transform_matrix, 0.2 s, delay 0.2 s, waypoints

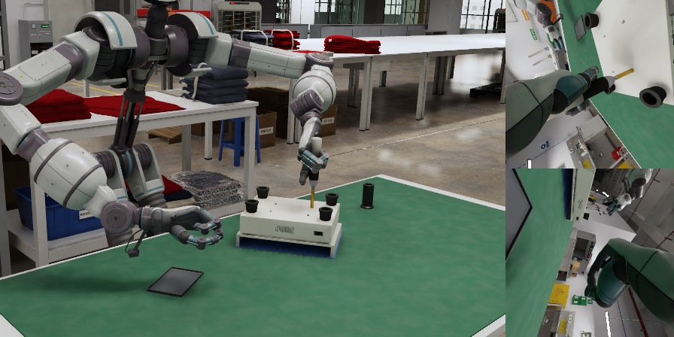R 763 -386 144, 97 5 -22, 1 97 25, 0, tips 24 50 133, 28 65 134, 9 54 85. L 773 93 239, 88 5 -48, 10 96 28, 0, tips 85 -118 98, 31 -48 98, 7 -50 89. Base. Camera 1757 -1418 715, -63 73 -26, 75 66 3
right matrix: -0.227 0.007 0.974 0.763 0.246 0.968 0.051 -0.386 -0.942 0.252 -0.221 0.144; gripper: 0.000; thumb: 0.024 0.050 0.133; index: 0.028 0.065 0.134; middle: 0.009 0.054 0.085
left matrix: -0.471 0.098 0.877 0.773 0.290 0.956 0.049 0.093 -0.833 0.277 -0.479 0.239; gripper: 0.000; thumb: 0.085 -0.118 0.098; index: 0.031 -0.048 0.098; middle: 0.007 -0.050 0.089
base: 0.000 0.000 0.000

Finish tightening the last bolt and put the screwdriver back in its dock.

right matrix: -0.227 0.006 0.974 0.763 0.246 0.968 0.051 -0.386 -0.942 0.251 -0.221 0.143; gripper: 0.001; index: 0.028 0.064 0.134; middle: 0.009 0.054 0.086
left matrix: -0.469 0.099 0.878 0.772 0.287 0.957 0.045 0.093 -0.835 0.273 -0.477 0.241; thumb: 0.083 -0.118 0.098; index: 0.032 -0.049 0.091; middle: 0.008 -0.052 0.082
